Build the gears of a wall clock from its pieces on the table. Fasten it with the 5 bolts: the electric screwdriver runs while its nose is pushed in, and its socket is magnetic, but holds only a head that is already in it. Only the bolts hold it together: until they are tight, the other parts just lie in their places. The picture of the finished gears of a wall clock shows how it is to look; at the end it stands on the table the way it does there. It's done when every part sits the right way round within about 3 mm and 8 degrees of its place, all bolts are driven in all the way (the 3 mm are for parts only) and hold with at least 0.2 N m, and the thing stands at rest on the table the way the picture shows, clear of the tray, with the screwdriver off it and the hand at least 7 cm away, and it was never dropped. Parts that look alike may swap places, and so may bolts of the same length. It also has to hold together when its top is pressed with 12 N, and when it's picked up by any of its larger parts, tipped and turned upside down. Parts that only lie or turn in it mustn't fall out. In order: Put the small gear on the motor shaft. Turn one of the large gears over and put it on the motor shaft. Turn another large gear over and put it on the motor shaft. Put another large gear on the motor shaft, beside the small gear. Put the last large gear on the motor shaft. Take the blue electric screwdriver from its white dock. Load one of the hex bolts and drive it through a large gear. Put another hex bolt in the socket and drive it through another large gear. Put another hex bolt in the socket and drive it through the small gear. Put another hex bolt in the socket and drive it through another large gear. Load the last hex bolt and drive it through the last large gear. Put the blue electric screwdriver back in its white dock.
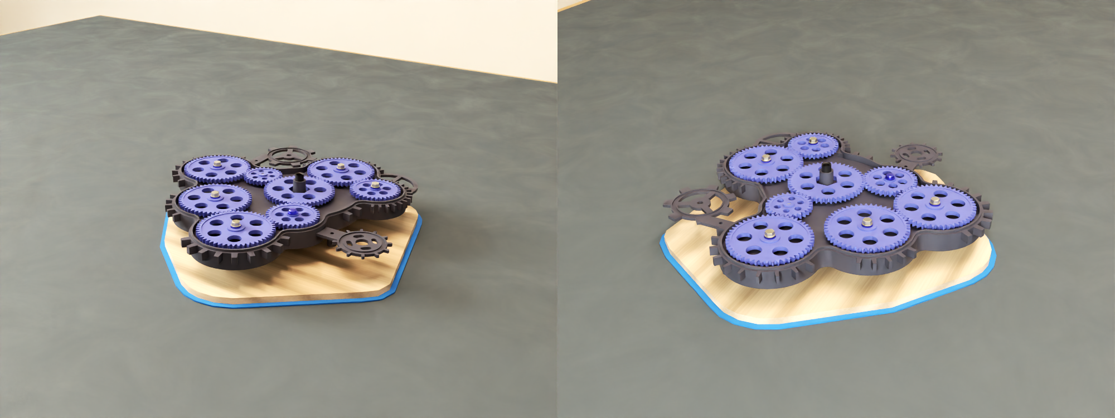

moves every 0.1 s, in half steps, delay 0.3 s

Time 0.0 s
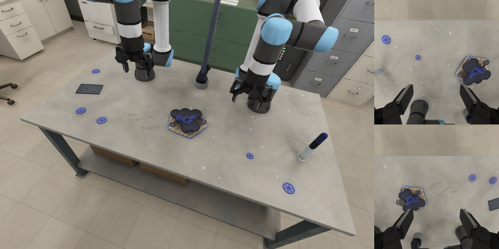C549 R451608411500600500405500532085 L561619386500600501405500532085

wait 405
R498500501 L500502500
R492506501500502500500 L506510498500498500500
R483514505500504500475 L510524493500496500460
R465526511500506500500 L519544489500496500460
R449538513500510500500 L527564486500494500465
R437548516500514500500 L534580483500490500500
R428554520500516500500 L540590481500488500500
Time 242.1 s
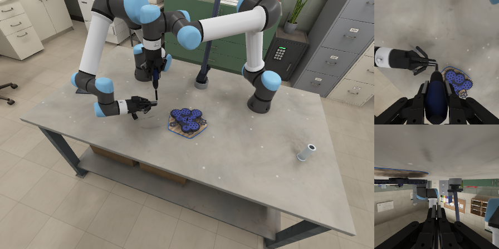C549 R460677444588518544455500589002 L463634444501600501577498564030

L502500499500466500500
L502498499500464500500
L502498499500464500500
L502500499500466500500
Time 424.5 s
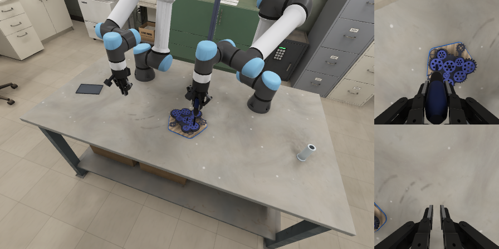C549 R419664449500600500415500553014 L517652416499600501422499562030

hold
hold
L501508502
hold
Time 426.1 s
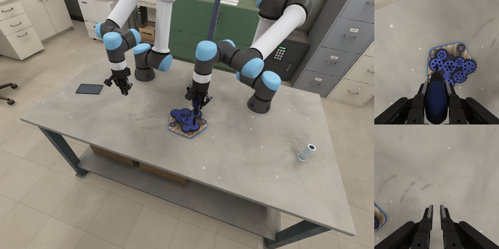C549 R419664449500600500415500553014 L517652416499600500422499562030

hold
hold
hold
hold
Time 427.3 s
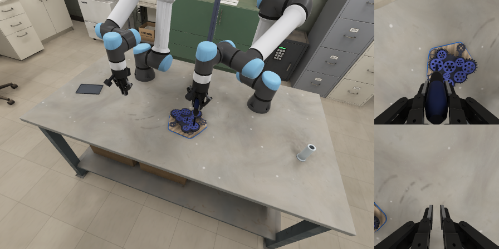C549 R419664449500600500415500553014 L517652416499600500422499562030

hold
hold
hold
hold
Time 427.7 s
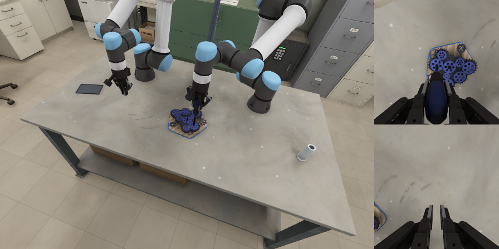C549 R419664449500600500415500553014 L517653416499600500421499562030

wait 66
L500504500
L500502500
L500496500
L502488499
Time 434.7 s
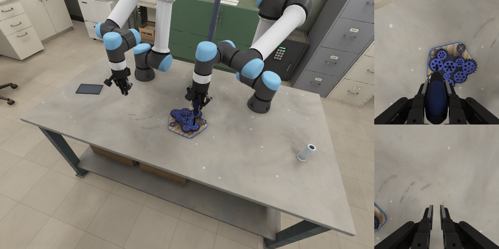C549 R419664449500600500415500553014 L517652416499600500422499562030

L506474499500498500500
L514458496500496500500
L527446493500492500500
L541440489500488500500
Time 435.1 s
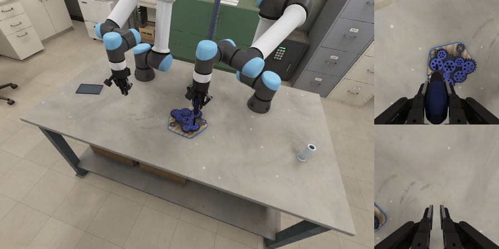C549 R419664449500600500415500553014 L518651416499600500422499562030

L555434485499484498500
L566436482501480497500
L576448478502476499500
L582462478499474498500
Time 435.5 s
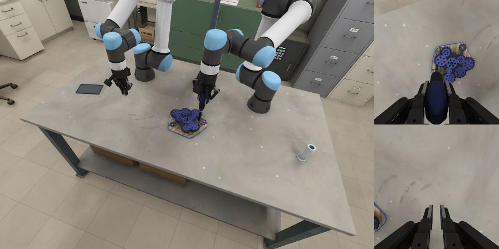C549 R419664449500600500415500553014 L526637414499600500416499555030

L588478477499474498500
L594488475501472497500
L594496475501472497500
L595498474499472498500
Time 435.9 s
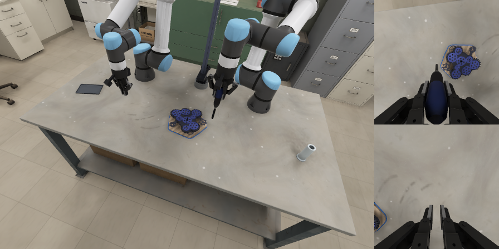C549 R419664449500600500415500553014 L544628409499600499408499538030

L594500475499472498500
L594498475501472497500
L594498475501472497500
L594500475499470498500
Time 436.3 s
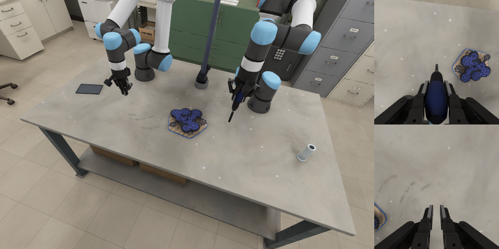C549 R419664449500600500415500553014 L565628403499600500402499517030

L595500474499470498500
L595498472501472497500
L594500475501472497500
L594500475501472497500
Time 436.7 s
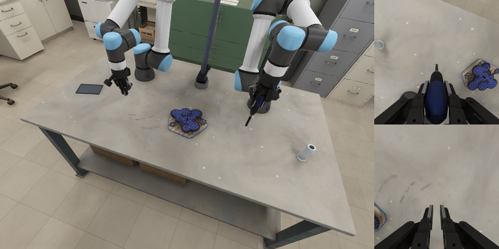C549 R419664449500600500415500553014 L586628398499600500400499495030

L595498474499472498500
L595498474499472498500
L594500475501472497500
L595500474502470499500
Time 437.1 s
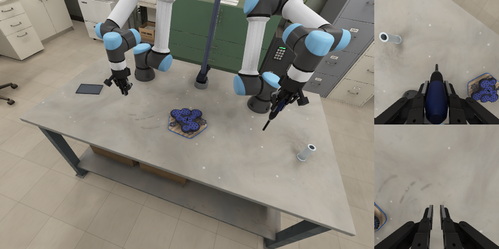C549 R419664449500600500415500553014 L604628393499600500403499477030

L595500474502470499500
L595500474501472497500
L593500473499472498500
L594498475499472498500
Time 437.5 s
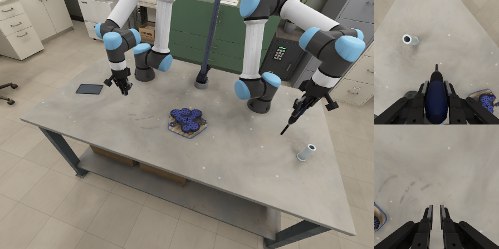C549 R419664449500600500415500553014 L625628387499600500410499456030

L594502475501472497500
L587506475499474498500
L574512479500478500500
L556514484500484500500
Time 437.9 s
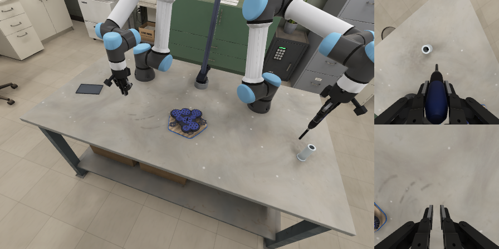C549 R419664449500600500415500553014 L648628381499600500423500436030

L534512492499490498500
L515510495
L506506498
hold
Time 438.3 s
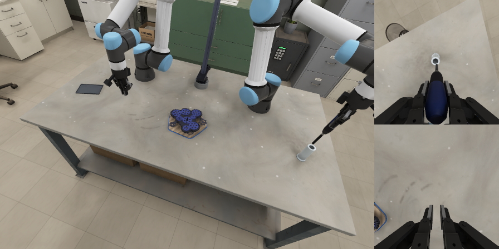C549 R419664449500600500415500553014 L660631378499600500432499427030

hold
hold
hold
hold
L500500500
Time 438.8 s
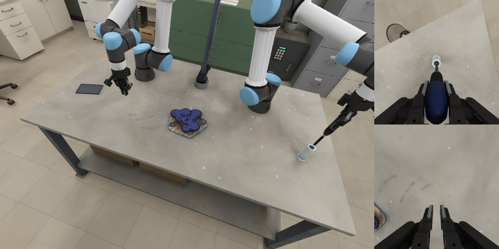C549 R419664449500600500415500553014 L661632377499600500432500426030

L500506500
L500514500
L500528500
L500540500
L500552500500498500500
L500560500
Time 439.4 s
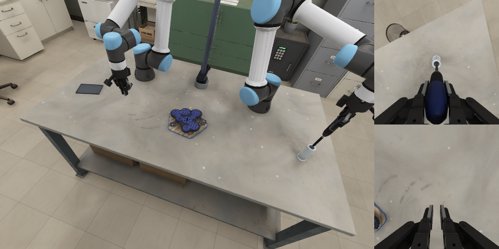C549 R419664449500600500415500553014 L661634377500600500432500426030

L500560500
L498554501
L498546501
L500536500
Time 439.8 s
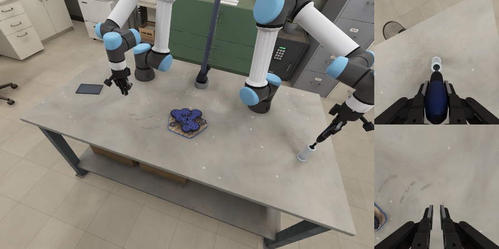C549 R419664449500600500415500553014 L661647377499600500433500426030

L500528500
L500518500
L500512500
L500508500
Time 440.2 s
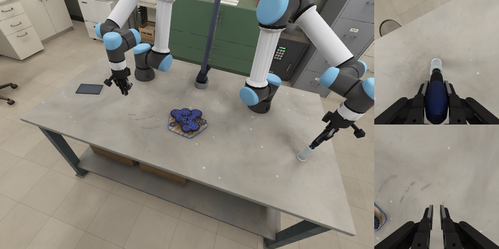C549 R419664449500600500415500553014 L661657377499600500433500426030

hold
L500500500
L500500500
hold
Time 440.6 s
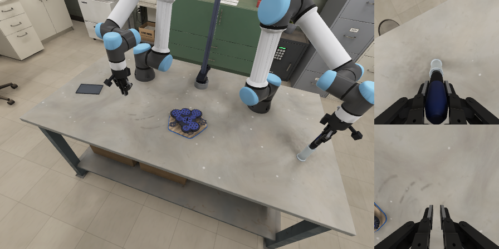C549 R419664449500600500415500553014 L661660377500600500433500426030

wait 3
L500498500500500500520
L500500500
hold
L500502500
hold
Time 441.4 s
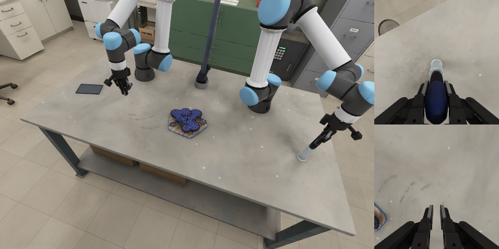C549 R419664449500600500415500553014 L661660377500600500433500426047

hold
L500500500500500500460
L500496500500500500460
L500488500500500500503
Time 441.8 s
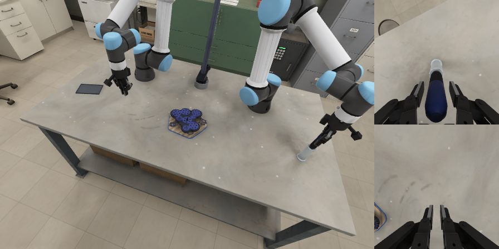C549 R419664449500600500415500553014 L661660377500600500433500426050

L500474500
L500458500
L500446500
L500438500
